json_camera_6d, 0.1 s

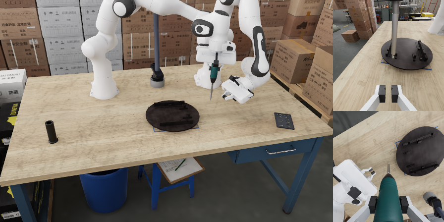R 249 -221 1500, -3 84 54, -99 -11 11, 36. L 330 -78 1619, -86 49 -13, -39 -49 78, 9. Camera 961, 4 -83 -56
{"right": {"position": [0.249, -0.221, 1.500], "rotation": [-0.154, 0.532, -0.833, -0.988, -0.110, 0.112], "gripper": 0.036}, "left": {"position": [0.330, -0.078, 1.619], "rotation": [-0.316, -0.723, -0.614, -0.391, -0.491, 0.779], "gripper": 0.009}}

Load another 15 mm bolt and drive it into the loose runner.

{"right": {"position": [0.204, -0.217, 1.511], "rotation": [0.020, 0.527, -0.850, -0.999, -0.018, -0.035], "gripper": 0.027}, "left": {"position": [0.385, -0.073, 1.632], "rotation": [-0.544, -0.614, -0.572, -0.332, -0.468, 0.819], "gripper": 0.010}}
